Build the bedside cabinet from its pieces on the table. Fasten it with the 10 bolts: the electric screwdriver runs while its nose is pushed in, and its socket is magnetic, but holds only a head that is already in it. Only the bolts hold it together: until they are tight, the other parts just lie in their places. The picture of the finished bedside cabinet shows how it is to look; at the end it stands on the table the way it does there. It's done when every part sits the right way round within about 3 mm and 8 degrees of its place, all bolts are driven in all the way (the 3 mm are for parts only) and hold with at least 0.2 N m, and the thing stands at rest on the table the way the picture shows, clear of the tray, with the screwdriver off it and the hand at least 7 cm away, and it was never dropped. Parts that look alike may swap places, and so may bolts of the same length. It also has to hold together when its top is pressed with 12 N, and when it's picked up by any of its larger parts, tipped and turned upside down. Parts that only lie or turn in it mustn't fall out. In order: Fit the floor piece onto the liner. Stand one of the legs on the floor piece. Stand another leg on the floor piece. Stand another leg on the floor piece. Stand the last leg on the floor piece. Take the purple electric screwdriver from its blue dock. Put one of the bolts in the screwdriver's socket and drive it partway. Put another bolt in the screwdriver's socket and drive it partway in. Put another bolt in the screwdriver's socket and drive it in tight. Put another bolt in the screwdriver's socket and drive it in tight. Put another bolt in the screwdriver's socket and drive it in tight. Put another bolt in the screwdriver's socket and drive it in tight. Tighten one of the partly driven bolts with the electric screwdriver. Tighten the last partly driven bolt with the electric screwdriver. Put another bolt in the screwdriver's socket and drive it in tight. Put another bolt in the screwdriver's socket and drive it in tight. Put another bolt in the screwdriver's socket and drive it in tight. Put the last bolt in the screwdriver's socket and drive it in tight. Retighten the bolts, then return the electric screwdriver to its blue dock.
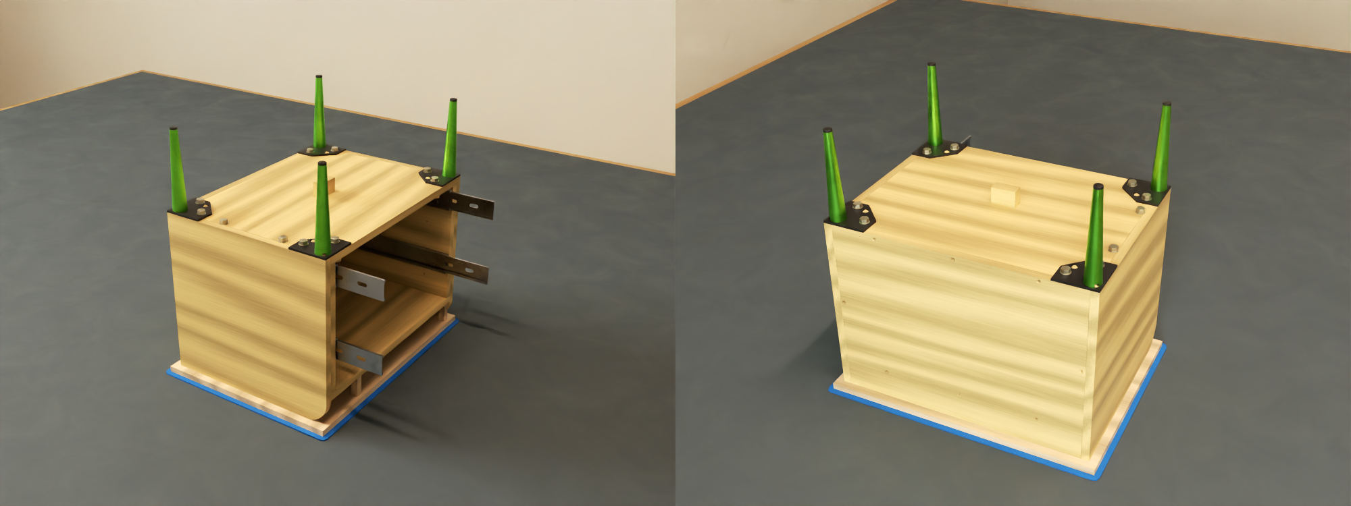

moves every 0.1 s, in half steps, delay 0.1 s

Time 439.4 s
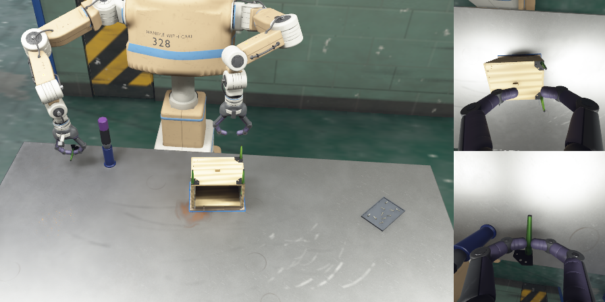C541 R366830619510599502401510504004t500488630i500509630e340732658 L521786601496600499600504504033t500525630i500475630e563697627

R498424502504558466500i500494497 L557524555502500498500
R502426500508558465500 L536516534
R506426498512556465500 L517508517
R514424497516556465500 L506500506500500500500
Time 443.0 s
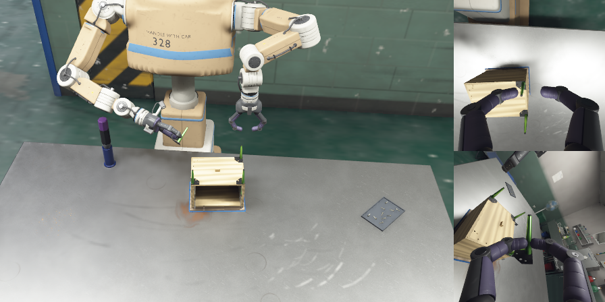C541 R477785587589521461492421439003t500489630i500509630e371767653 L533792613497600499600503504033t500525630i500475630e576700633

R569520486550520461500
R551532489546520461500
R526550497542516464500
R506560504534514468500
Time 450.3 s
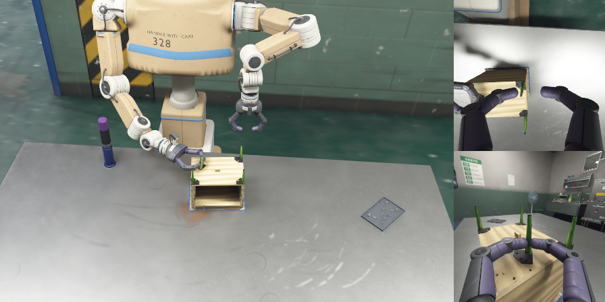C541 R494813585583499445445501417003t500489630i500509630e404782665 L533792613497600499600503504033t500525630i500475630e576700633

R498500504
R498500504
hold
R498500502
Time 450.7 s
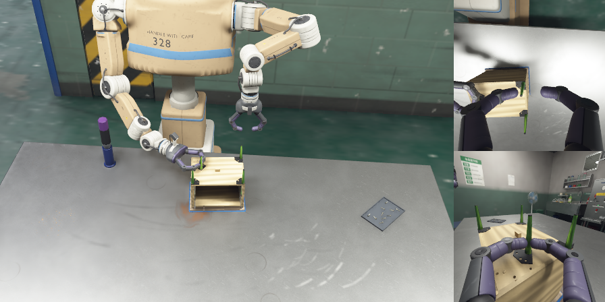C541 R494813585583499445445501417003t500489630i500509630e404782665 L533792613497600499600503504033t500525630i500475630e576700633

hold
R496500502
R494498504
hold
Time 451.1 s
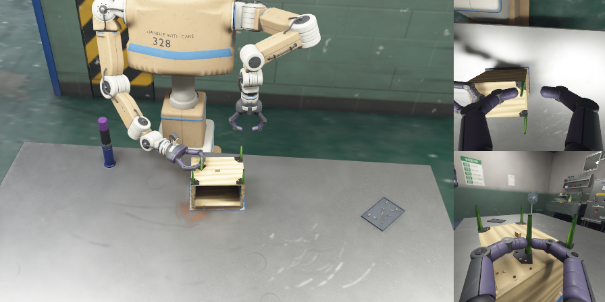C541 R494813585584499445445501416003t500489630i500509630e404782665 L533792613497600499600503504033t500525630i500475630e576700633

hold
hold
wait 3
Re520500503
hold
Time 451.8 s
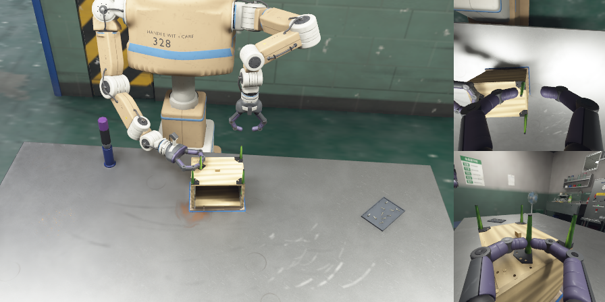C541 R493813585584499445445501416003t500489630i500509630e404782665 L533792613497600499600503504033t500525630i500475630e576700633

hold
R498498502
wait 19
Ri500494496
hold
hold
hold
hold
hold
hold
hold
hold
hold
hold
hold
hold
hold
hold
hold
Rt500502499i500496498
Rt500501500i500499500
Rt500498500i500502500
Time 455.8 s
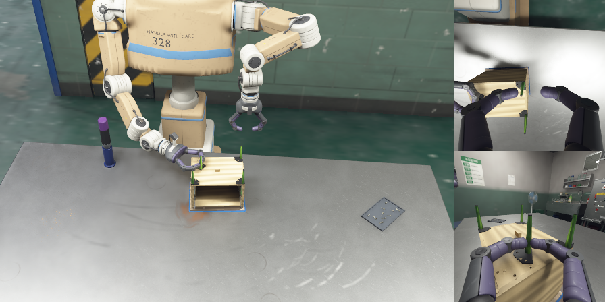C541 R493813585584499445445501416004t500489630i500509630e406782666 L533792613497600499600503504033t500525630i500475630e576700633

Rt500496500i500504500
Rt500492500i500509500
Rt500493500i500509500
Rt500495500i500507500
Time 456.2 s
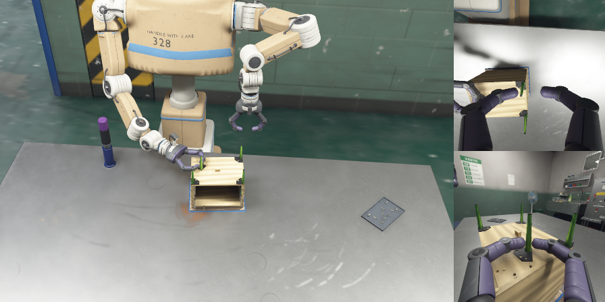C541 R493814585583499445445501417012t500484630i500513630e406782666 L533792613497600499600503504033t500525630i500475630e576700633

hold
hold
hold
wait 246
R498490502
